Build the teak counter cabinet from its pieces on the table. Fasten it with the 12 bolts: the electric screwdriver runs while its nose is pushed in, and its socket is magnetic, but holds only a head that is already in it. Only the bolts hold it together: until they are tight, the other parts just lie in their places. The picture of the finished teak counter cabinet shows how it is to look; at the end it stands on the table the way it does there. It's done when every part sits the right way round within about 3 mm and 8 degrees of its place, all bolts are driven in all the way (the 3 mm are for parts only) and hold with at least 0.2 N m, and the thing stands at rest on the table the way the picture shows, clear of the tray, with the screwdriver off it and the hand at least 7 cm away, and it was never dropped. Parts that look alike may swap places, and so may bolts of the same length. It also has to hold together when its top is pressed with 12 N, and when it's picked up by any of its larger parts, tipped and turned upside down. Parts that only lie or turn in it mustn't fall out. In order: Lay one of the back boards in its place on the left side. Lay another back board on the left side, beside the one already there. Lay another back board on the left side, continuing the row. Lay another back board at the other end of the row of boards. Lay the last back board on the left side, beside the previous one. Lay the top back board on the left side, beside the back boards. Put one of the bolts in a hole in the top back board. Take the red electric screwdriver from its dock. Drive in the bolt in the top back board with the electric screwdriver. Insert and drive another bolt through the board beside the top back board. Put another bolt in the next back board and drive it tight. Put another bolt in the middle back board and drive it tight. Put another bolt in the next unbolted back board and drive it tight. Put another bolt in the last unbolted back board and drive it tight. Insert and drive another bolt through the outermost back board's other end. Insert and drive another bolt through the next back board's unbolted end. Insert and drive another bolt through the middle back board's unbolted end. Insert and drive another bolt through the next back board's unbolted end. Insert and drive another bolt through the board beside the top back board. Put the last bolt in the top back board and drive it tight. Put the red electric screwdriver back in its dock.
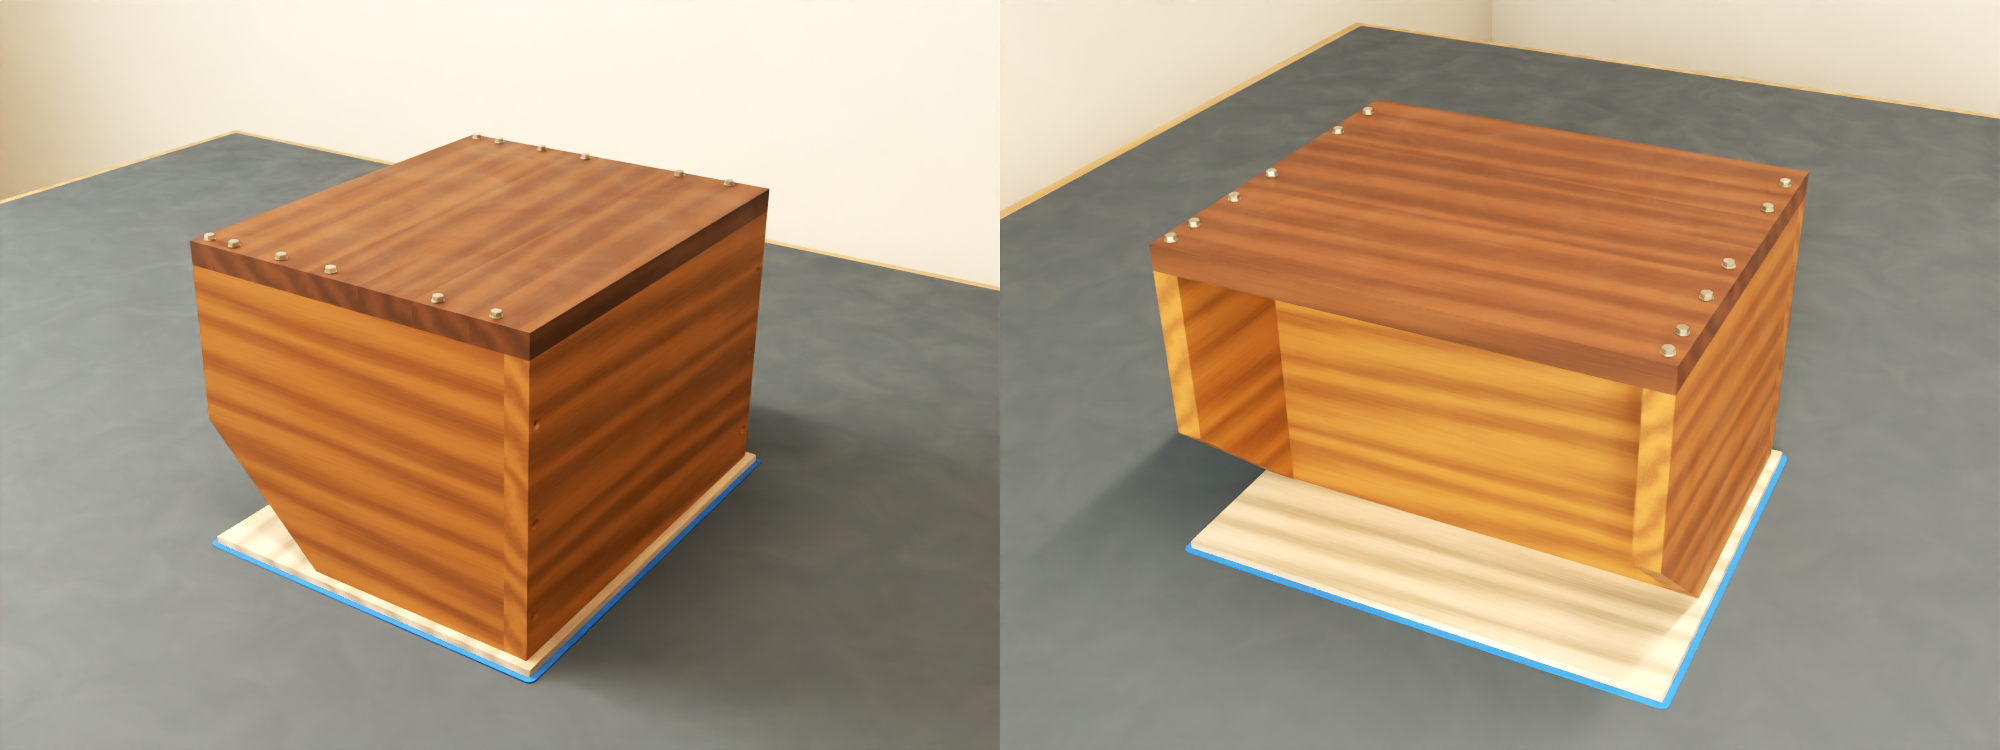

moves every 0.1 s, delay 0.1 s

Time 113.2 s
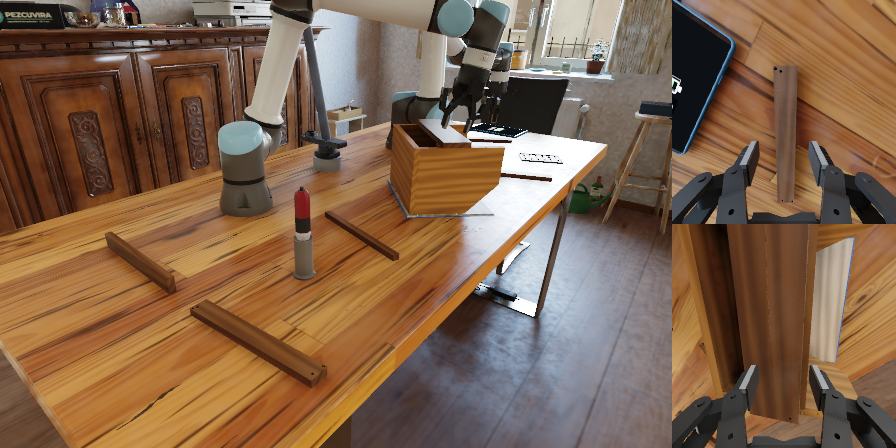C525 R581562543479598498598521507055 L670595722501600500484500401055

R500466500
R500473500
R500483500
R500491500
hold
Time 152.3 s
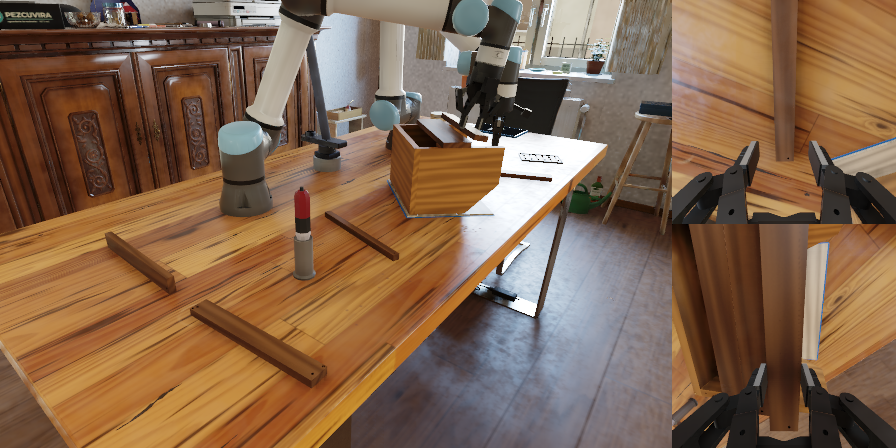C525 R591563544483598499598517507036 L635593610500600500468500405055

R498505499500501500500
R498504500
R499503500
R499503500
R499503500
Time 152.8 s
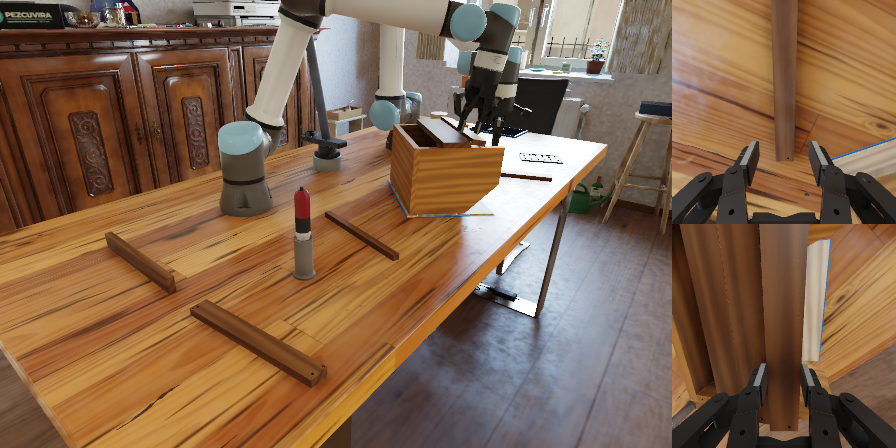C525 R590566544483599499598517506036 L635593610500600500468500405055

R499503500
hold
R500500500500500500500
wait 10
R500500500500500501514
R499500500500500501510
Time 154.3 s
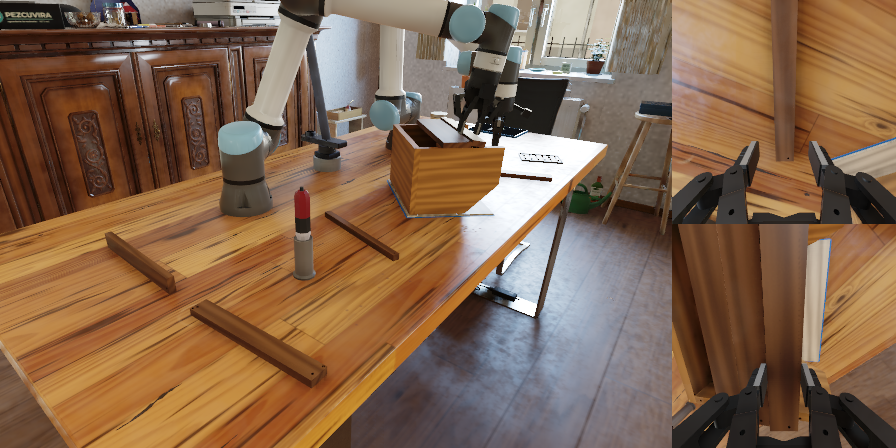C525 R590566544483599499598517506036 L635593610500600500468500405055

hold
hold
R500499500
R500496500
R500491500500500500509
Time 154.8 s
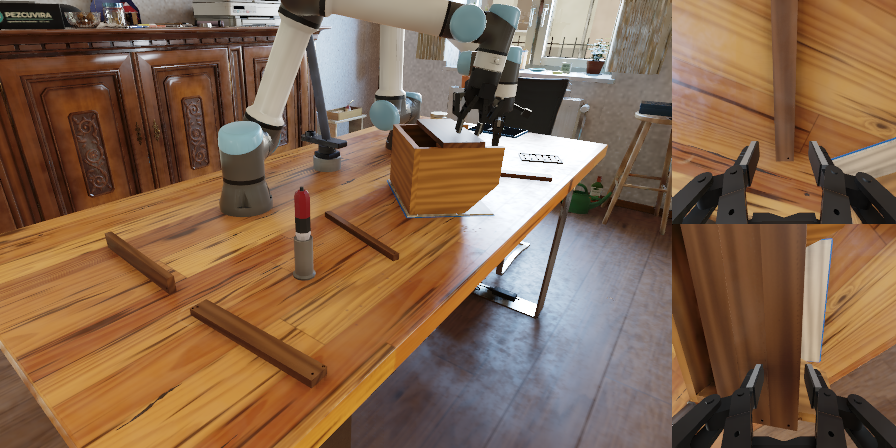C525 R590566544482598499598518506046 L635593610500600500468500405055

R500482500
R501474501
R501467501
R500467501
R500474501
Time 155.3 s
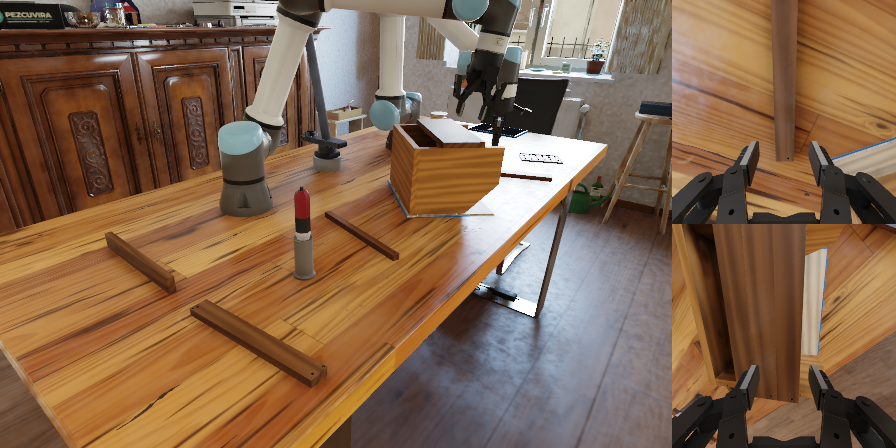C525 R590553544483599499598517506055 L635593610500600500468500405055

R500485501
R500494500
R500499500500500500500
hold
R500500500
